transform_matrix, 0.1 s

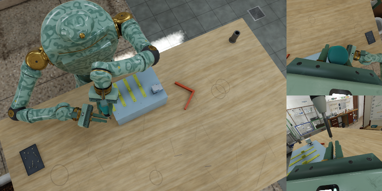R 542 -55 220, 58 81 -5, 81 -58 -3, 8. L 558 -29 394, 41 -24 -88, -50 -86 0, 34. Base. Camera 864 8 1384, -29 13 -95, 43 90 0
right matrix: 0.056 0.815 0.577 0.542 0.028 -0.579 0.815 -0.055 0.998 -0.030 -0.055 0.220; gripper: 0.008
left matrix: 0.762 -0.504 0.407 0.558 -0.446 -0.863 -0.236 -0.029 0.470 -0.002 -0.883 0.394; gripper: 0.034
base: 0.000 0.000 0.000

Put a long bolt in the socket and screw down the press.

right matrix: 0.189 0.799 0.571 0.540 0.067 -0.590 0.804 -0.095 0.980 -0.114 -0.165 0.207; gripper: 0.009
left matrix: 0.761 -0.504 0.408 0.557 -0.446 -0.864 -0.235 -0.029 0.471 -0.002 -0.882 0.396; gripper: 0.000
